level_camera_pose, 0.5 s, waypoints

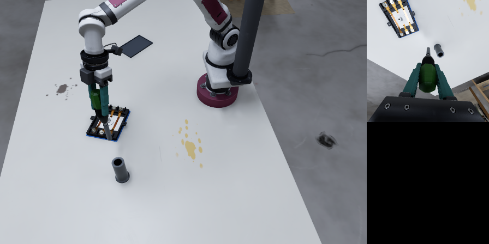R -237 646 560, -9 96 -25, 80 -8 -60, 34. Camera 1661, 0 78 62, 100 -1 0
R441661390491596475580492440034

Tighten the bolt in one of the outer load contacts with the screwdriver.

R432673413487596475539482410000
